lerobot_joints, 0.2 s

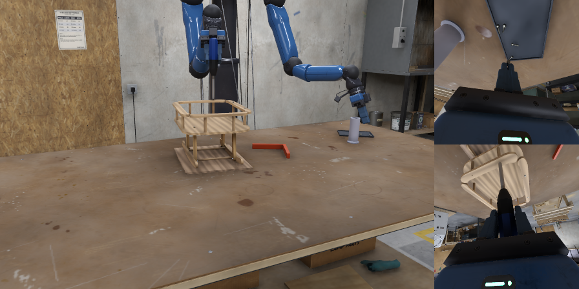R joints -3 16 126 -9 -105 9, 575 -226 347, 61 -12 -78, 20 98 0, 36. L joints 27 17 77 -2 -69 14, 568 474 73, 35 22 -91, -64 77 -6, 2. Torso joints 724. Base. Camera 1982 -561 406, -94 23 -26, 24 97 0
{"right_j1.pos": -2.7, "right_j2.pos": 16.3, "right_j3.pos": 126.5, "right_j4.pos": -9.0, "right_j5.pos": -104.6, "right_j6.pos": 8.7, "right_grip.pos": 39, "left_j1.pos": 27.2, "left_j2.pos": 16.8, "left_j3.pos": 77.2, "left_j4.pos": -1.8, "left_j5.pos": -69.1, "left_j6.pos": 13.8, "left_grip.pos": 2, "t1.pos": 724.3, "forward.pos": 0.0, "left.pos": 0.0, "turn_left.pos": 0.0}

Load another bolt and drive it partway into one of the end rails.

{"right_j1.pos": -2.6, "right_j2.pos": 16.1, "right_j3.pos": 126.0, "right_j4.pos": -8.7, "right_j5.pos": -104.3, "right_j6.pos": 8.9, "right_grip.pos": 0, "left_j1.pos": 24.5, "left_j2.pos": 14.5, "left_j3.pos": 85.2, "left_j4.pos": 3.0, "left_j5.pos": -75.9, "left_j6.pos": 20.6, "left_grip.pos": 0, "t1.pos": 724.1, "forward.pos": 0.0, "left.pos": 0.0, "turn_left.pos": 0.0}
